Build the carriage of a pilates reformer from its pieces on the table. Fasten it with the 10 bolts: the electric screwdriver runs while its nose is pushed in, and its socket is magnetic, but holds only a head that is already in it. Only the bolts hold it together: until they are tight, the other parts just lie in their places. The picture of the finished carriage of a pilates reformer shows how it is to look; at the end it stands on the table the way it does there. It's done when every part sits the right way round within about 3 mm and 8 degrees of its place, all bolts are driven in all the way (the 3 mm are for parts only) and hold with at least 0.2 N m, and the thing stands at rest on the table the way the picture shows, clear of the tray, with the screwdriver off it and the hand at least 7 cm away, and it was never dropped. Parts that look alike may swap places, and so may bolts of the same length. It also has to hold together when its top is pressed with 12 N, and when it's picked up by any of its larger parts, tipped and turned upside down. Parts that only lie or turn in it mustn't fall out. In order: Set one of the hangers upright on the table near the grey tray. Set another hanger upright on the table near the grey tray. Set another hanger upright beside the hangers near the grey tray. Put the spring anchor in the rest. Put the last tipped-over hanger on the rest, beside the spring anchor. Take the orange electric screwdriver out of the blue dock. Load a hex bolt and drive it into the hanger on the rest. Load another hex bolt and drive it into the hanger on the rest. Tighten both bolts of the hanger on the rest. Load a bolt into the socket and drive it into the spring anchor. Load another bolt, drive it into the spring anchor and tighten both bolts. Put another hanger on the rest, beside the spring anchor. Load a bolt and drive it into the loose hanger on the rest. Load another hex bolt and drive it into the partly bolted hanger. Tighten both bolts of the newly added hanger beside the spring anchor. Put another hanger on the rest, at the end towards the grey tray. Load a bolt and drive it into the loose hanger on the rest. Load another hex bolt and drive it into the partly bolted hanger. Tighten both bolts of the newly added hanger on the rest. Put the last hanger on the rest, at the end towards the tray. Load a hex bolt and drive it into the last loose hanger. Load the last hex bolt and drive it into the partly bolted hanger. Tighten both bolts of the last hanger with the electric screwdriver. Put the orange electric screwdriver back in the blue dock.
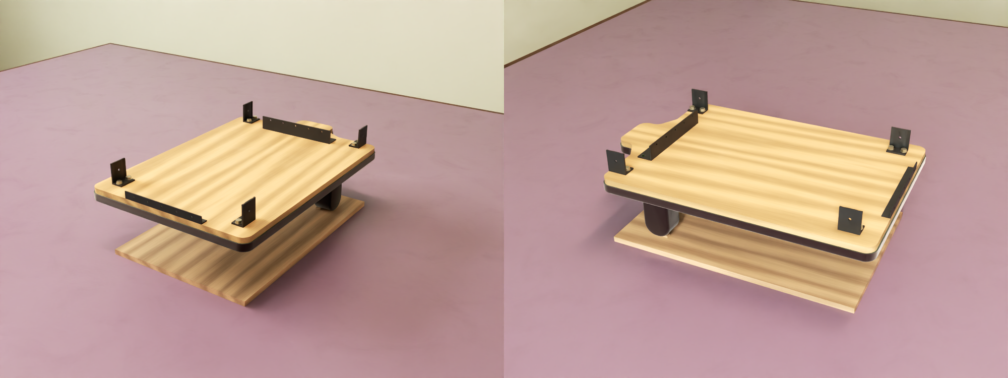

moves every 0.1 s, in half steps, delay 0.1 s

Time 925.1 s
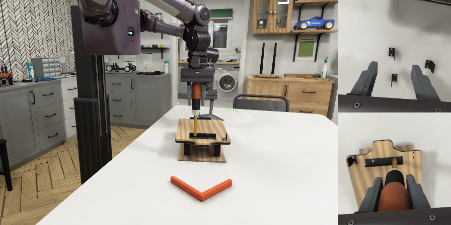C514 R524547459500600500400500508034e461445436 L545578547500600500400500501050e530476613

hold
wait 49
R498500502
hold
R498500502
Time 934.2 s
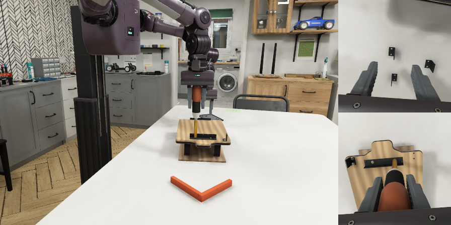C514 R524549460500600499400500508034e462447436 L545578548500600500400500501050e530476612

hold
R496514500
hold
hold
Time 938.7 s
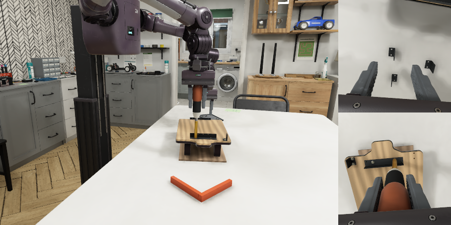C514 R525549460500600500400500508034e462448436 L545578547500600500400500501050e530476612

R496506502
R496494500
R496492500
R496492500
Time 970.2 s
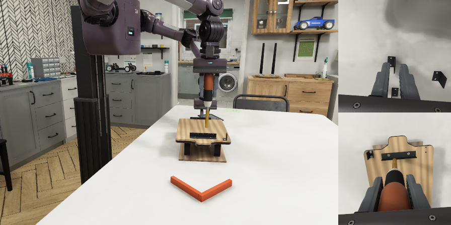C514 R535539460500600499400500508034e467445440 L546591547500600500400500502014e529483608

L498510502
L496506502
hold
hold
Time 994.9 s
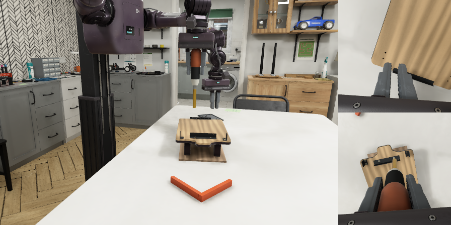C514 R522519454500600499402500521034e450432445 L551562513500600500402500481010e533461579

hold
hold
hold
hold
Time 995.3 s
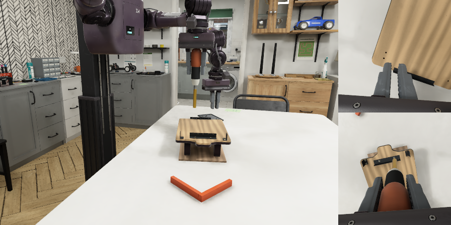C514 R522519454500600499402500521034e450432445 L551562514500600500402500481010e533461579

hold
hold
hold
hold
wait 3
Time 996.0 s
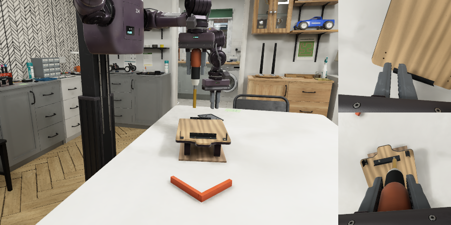C514 R522519454500600499402500521034e450432445 L551562514500600500402500481010e533461579

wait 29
L498498506500498500500
L498498508500494500510
L498496516500486500500
L498494524500478500500
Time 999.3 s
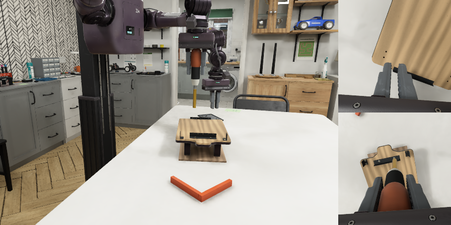C514 R522519454500600499402500521034e450432445 L551562515500600501403500476010e533461580

L501492532498472500500
L499494536500468500500
L499496540500464500500
L497498540500464500500
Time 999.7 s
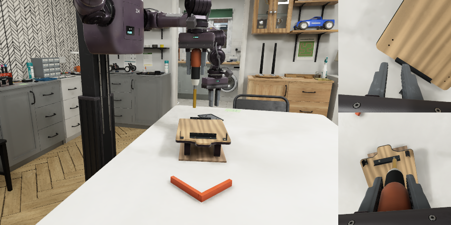C514 R522519454500600499402500521034e450432445 L551561521500600500410500456020e536461586

L499500540500464500500
L499502540500464500500
L501502540500464500500
L501504538500464500500
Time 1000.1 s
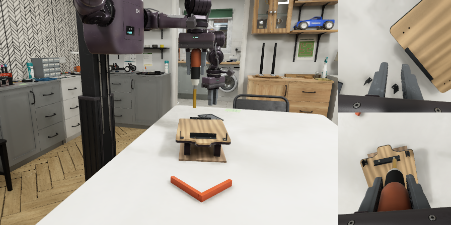C514 R522519454500600499402500521034e450432445 L551561530500600500428500431020e538463597

L501506538500464500500
L501506540500464500500
L499506540500464500500
L499506540500464500500
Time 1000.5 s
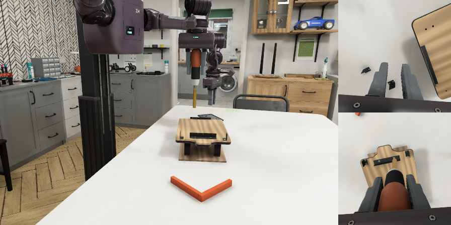C514 R522519454500600499402500521034e450432445 L552563538500600500450500413020e539465605

L499504538500464500500
L499504538500464500500
L499504538500464500500
L499504538500464500500
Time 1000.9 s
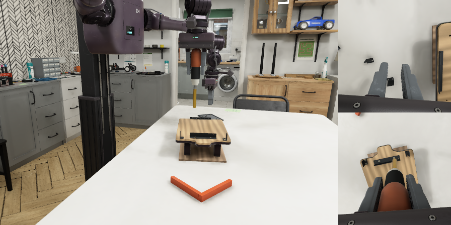C514 R522519454500600499402500521034e450432445 L552564546500600501476501403020e539467613

L499504538500464500500
L499506540500464500500
L499508540500466500500
L499506538500466500500
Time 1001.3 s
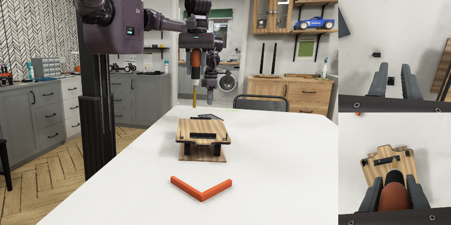C514 R522519454500600499402500521034e450432445 L552566554500600501503501400020e539469621

L499506538500464500500e496502526
L501508538500464500500
L501508536500464500500
L499508536500464500500
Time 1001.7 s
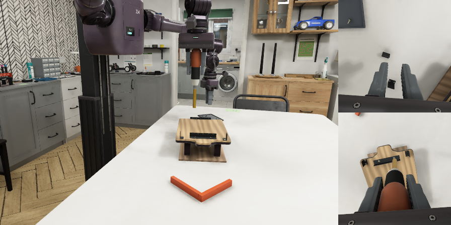C514 R522519454500600499402500521034e450433445 L552567562500600501531501405020e537470629

L499508538500464500500
L499508538500464498500
L499508538500464500500
L499508538500464500500
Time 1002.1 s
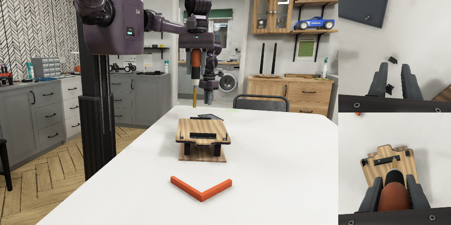C514 R522519454500600499402500521034e450433445 L552570570500600501556500417020e535471636

L499508536500464500500
L499508536500464500500
L499510536500464500500
L499510536500464500500
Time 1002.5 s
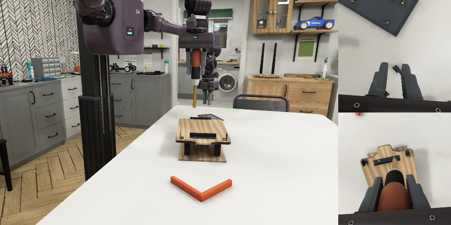C514 R522519454500600499402500521034e450433445 L552572578500600500577501436020e532473642

L499510536500466500500
L499510536500464500500e488498520
L499512536500464500500
L499514536500464500500
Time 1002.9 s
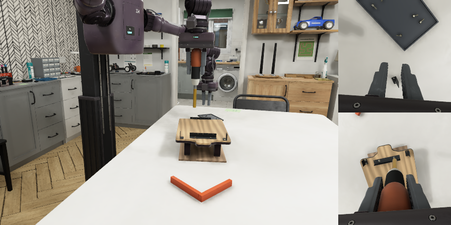C514 R522518454500600499402500521034e450432445 L553574586499600500591501459020e529473648

L499512536500464498500
L499512536500464498500
L501512536500464500500
L501514536500464500500
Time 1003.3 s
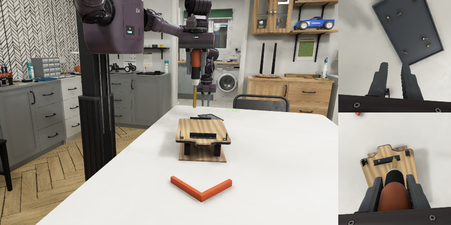C514 R522519454500600499402500521034e450432445 L553578594500600500599500486020e525474653

L501514532500466500500
L499516530500464500500
L498518528500464500500
L498522528500464500500
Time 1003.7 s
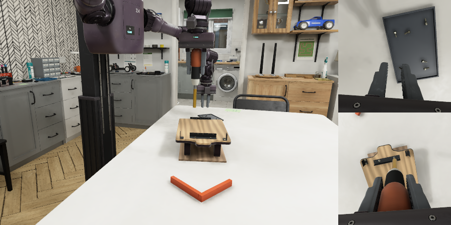C514 R522519454500600499402500521034e450432445 L553582601499600501599501513020e522475657

L500520524500468500500
L498518520500472500500
L498514514500478498500
L498510510500484498500
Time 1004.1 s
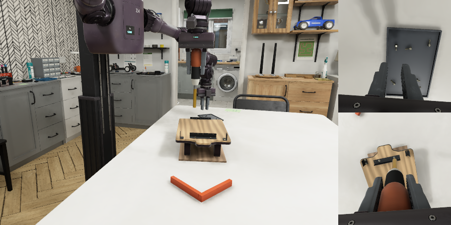C514 R522519454500600499402500521034e450432445 L553586604499600500594501533020e521476658

L498504506500492500500
hold
hold
hold
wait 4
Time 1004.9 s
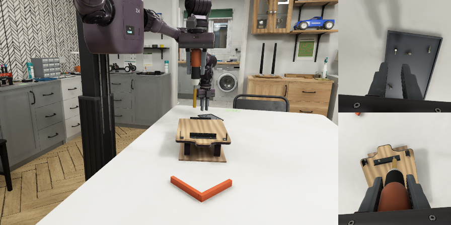C514 R522519454500600499402500521034e450432445 L553587606499600500593500538020e521476658

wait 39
L498502502500500500489
L498510502
L496520504
L494528506498502498500e506506490
L496530506
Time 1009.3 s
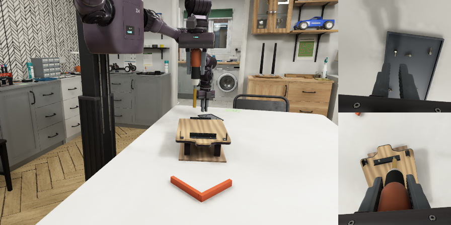C514 R522519454500600499402500521034e450432445 L553590606499600500593501537007e521477658

L498526504
L496522502
L498516500500500500500
L496510500
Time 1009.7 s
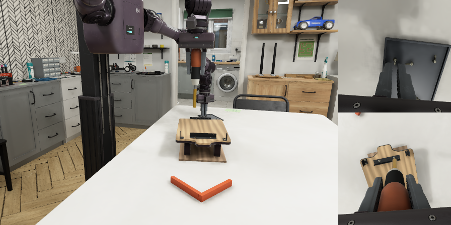C514 R522519454500600499402500521034e450432445 L553596607500600500593500537007e521479656

L498506500
hold
L498500500
hold
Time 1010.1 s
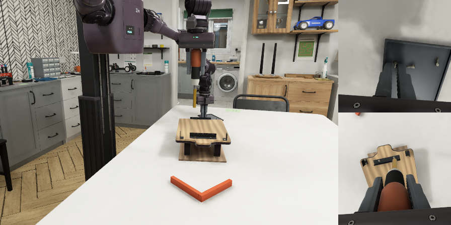C514 R522519454500600499402500521034e450432445 L553597607500600500593500537007e521480656

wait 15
L498500500500500500493
hold
hold
hold
hold
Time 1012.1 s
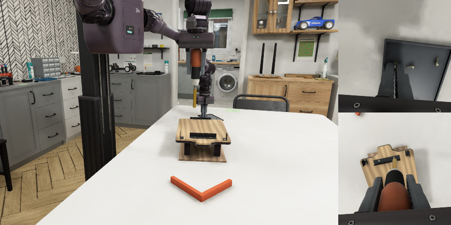C514 R522519454500600499402500521034e451432445 L553597607500600500593500537002e522480656

hold
hold
hold
hold
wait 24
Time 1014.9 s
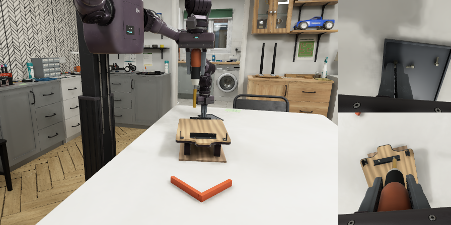C514 R522519454500600499402500521034e450432445 L553597607500600500593500537002e522480656

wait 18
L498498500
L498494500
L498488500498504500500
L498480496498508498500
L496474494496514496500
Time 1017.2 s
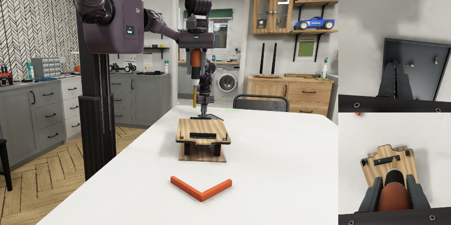C514 R522519454500600499402500521034e450432445 L553596607500600499594501535002e521479656

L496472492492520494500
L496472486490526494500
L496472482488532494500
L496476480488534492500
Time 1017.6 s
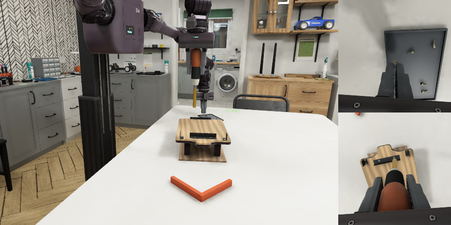C514 R522519454500600499402500521034e450432445 L552589604503600491599498515003e518475661

L494480476488532490500
L492480474488532490500
L490482474488534488500
L492484474490534488500
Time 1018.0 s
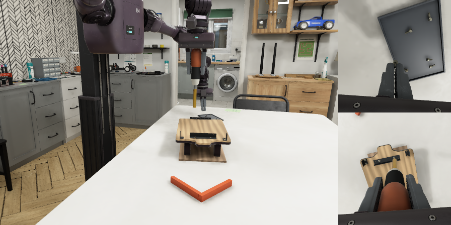C514 R522519454500600499402500521034e451432445 L552585599507598482599492493002e516473664

L490486472490532488500
L491486470490532486500
L492486472490532486500
L492486472490532484500
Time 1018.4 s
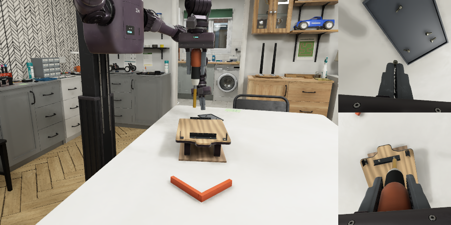C514 R522519454500600499402500521034e451432445 L550582592511595471592479467002e514472667

L492488472490532484500
L491488470492530484500
L491488470492530482500
L491488470492530480500
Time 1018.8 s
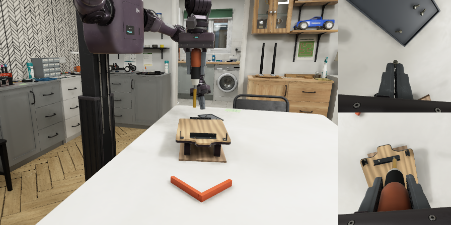C514 R522519454500600499402500521034e451432445 L548580585515591462578466448002e513472668

L491490470492530480500
L489490470492530480500
L489490470492530480500
L491490470492528478500
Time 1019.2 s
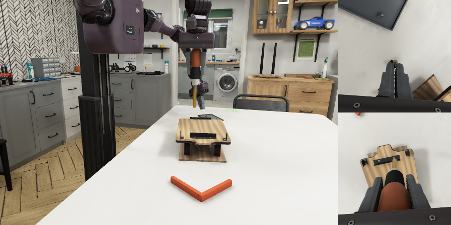C514 R522519454500600499402500521034e451432445 L547578579519586453558452435002e512472668

L489490468494528478500e508502494
L489492470494528478500
L491490468494528476500
L487492470494526476500
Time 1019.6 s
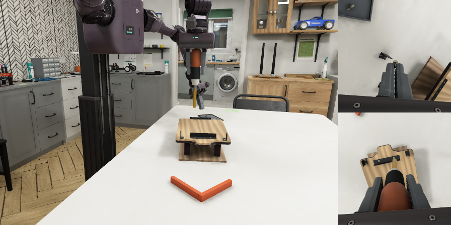C514 R522519454500600499402500521034e450432445 L545576572522580444534440427002e513473668

L489492470494526474500
L491490470494526474500
L491490470496524474500
L489492470496524472500
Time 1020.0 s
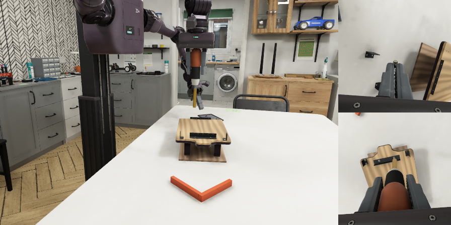C514 R522519454500600499402500521034e450432445 L544575566525574437510434426002e513474667

L489490470496524472500
L492490472496522472500
R498496502 L491492470496522472500
R498494510500498500500 L491494470495522470500
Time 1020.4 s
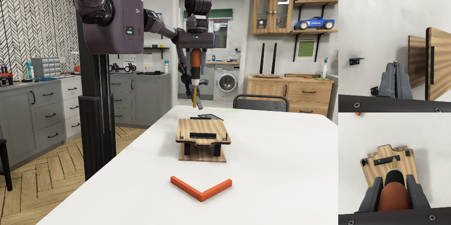C514 R522519454500600499402500521034e451432445 L542573558528565430479433429002e515478664

R500490524500494500500e512484514 L491492470495520470500
R505486542500488500500 L489492470495520470500e516514480
R509484564500484500500e524480524 L490494472495520470500
R511488584500480500500 L492494472495518468500
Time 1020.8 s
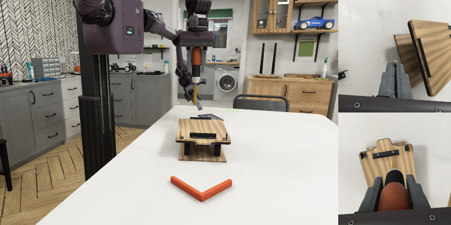C514 R523517461500600499401500515034e452430447 L540572552530557424456437436002e516480662

R514492596500476500500 L490494472497518468500
R514498602500474500500 L490494472497518468500
R514502602500474500500 L489494470497516468500
R512506598502476500500e549494541 L490494472497514466500
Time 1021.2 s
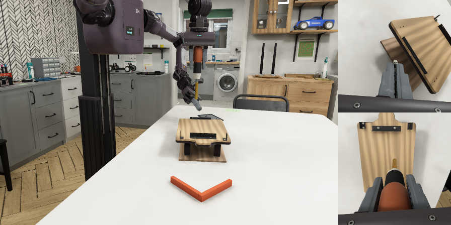C514 R528517485500600499400499494034e462427455 L539571545532547418432452445002e519486656

R512508596502476500500 L489492470497514466500
R514510596500476498500 L489492470497514466500
R516512598500474498500 L489494470497514466500
R516514596502474500500 L489496470499512466500
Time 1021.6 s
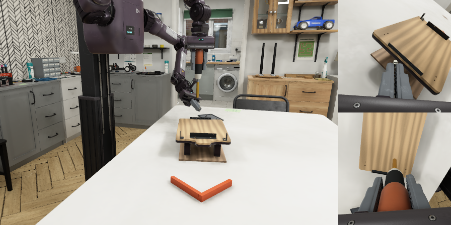C514 R531519506500600499403500475034e473427465 L537569538534536413416471455002e520491651

R514520592502476500500e547508563 L489496470499510466500
R512524586500476500500 L490498472497510466500
R507526574500480498500 L490496476497508470500
R505524558502484498500 L494496480500506476500
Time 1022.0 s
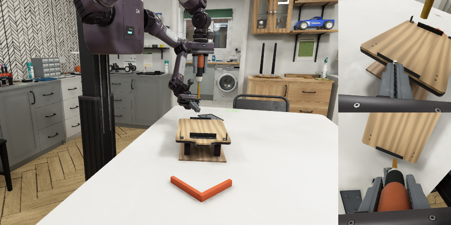C514 R534524524500600499408499460034e480428476 L535569533535528411408490461002e520495647

R501520534502488500500 L494498486500504484500
R498512516500494500500 L494498492500502492500
R498504506
L498498498
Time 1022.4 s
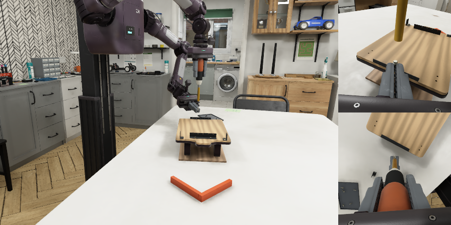C514 R535529531500600499411500454034e485432482 L535569531536524410407500463002e520498643

hold
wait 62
R496498498
R496504498
R496510496
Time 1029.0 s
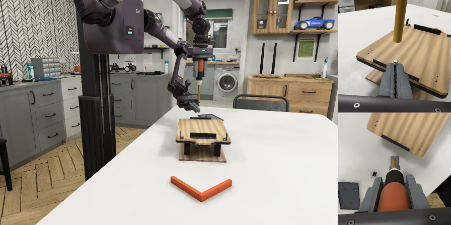C514 R535529531500600499411500454034e485432482 L535569531536524410407499463002e520498643

R498516496
R496522498
R494524500
R494520500
